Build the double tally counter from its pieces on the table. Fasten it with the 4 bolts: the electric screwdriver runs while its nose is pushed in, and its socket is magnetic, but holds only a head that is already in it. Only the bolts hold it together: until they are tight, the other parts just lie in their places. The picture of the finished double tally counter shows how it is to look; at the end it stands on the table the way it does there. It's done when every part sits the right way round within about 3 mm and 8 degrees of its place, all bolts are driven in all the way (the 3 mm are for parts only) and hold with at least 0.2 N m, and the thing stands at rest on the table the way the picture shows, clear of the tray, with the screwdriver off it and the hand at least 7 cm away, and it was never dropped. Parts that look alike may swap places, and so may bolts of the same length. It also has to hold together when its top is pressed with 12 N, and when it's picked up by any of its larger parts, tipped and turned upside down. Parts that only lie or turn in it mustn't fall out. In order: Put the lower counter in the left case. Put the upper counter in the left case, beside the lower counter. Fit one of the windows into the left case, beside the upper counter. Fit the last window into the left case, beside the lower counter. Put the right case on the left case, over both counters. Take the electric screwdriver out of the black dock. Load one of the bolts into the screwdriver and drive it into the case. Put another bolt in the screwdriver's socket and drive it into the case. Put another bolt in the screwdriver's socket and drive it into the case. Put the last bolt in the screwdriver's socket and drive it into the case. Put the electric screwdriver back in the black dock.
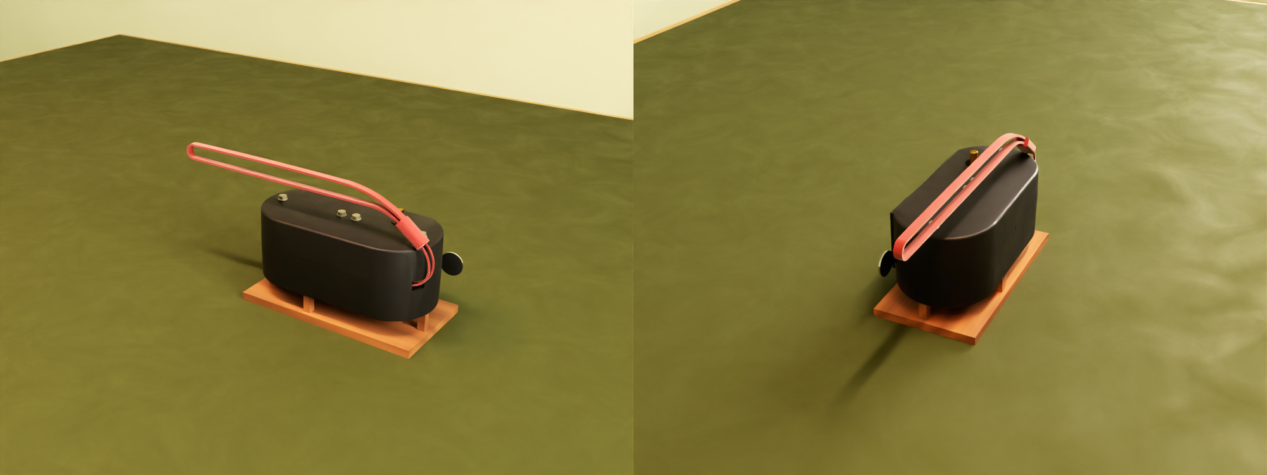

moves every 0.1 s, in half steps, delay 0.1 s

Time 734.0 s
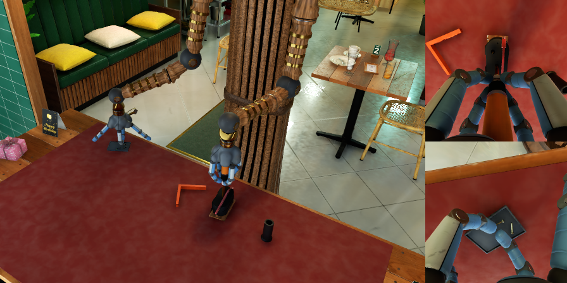C536 R386812673500600500511500401006t500487663i645500659m500512663r354500657e478699700 L522771559499600499591501542025t500524678i522500677m500480677r478497677e591699639

L508506505
L508500505
L508496505
L505496504
L504498502
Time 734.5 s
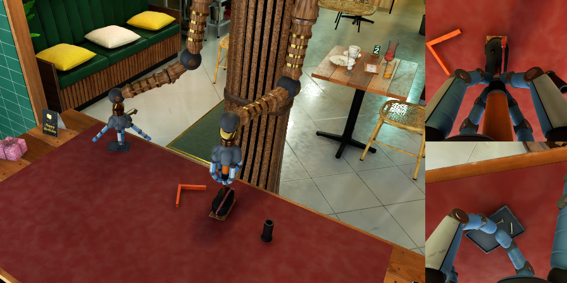C536 R386812673500600500511500401006t500487663i645500659m500512663r354500657e478699700 L523770560499600499591501542025t500524678i522500677m500480678r478497677e592700640

L504496502
hold
hold
hold
hold
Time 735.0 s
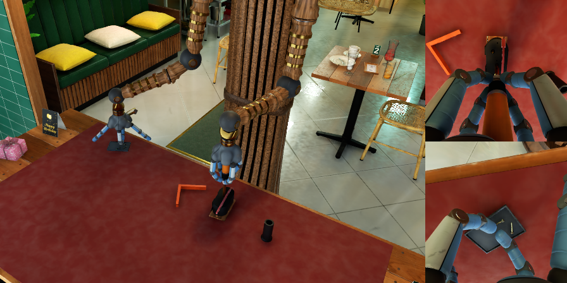C536 R386812673500600500511500401006t500487663i645500659m500512663r354500657e478699701 L523770560499600499591501542025t500524678i522500677m500480678r478497677e592700640

hold
hold
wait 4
L503498501502500499500
hold
hold
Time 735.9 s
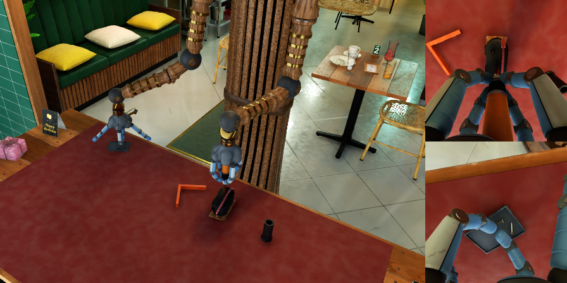C536 R386812673500600500511500401006t500487663i645500659m500512663r354500657e478699701 L523770560499600499591501542025t500524678i522500677m500480678r478497677e592700640

hold
hold
hold
hold
hold
hold
hold
hold
hold
hold
Lm500536475
hold
hold
hold
hold
hold
hold
hold
hold
hold
hold
hold
hold
hold
hold
hold
hold
hold
hold
hold
hold
hold
hold
hold
Lm501536475
hold
hold
hold
hold
hold
hold
hold
hold
hold
hold
hold
Li467500477
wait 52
Li467499477m500536474
hold
hold
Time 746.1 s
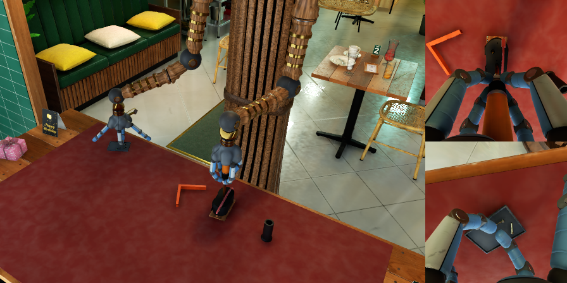C536 R386812673500600500511500401006t500487663i645500659m500512663r354500657e478699701 L523770560499600499591501542025t500524678i522500677m500480678r478497677e592700640

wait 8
Lr534504476
hold
hold
hold
Lm501536474
hold
hold
Lr534503477
hold
hold
hold
hold
hold
Li467500477
hold
hold
hold
L503496501
hold
L502496499
L500496500
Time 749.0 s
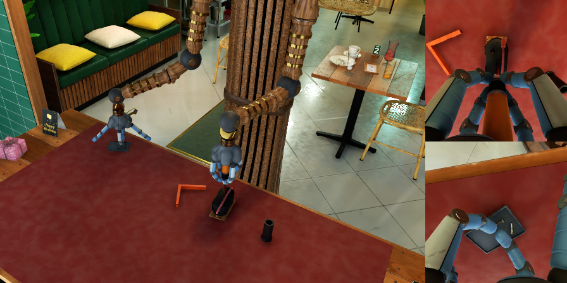C536 R386812673500600500511500401006t500487663i645500659m500512663r354500657e478699701 L523770560499600499591501542025t500524678i522500677m500480678r478497677e592700640

hold
hold
Li467499477
Lr534504477
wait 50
Lm500536474
hold
hold
hold
hold
hold
hold
hold
hold
hold
L501498502
L500498500
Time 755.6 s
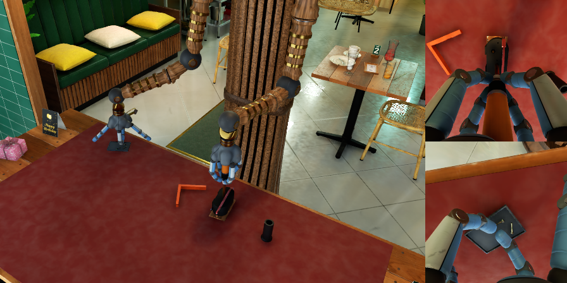C536 R386812673500600500511500401006t500487663i645500659m500512663r354500657e478699701 L523769560500600499591501542025t500524678i522500677m500480678r478497677e591700639

L500496500r534503477
hold
hold
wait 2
L503498501499500503500
Li467500478
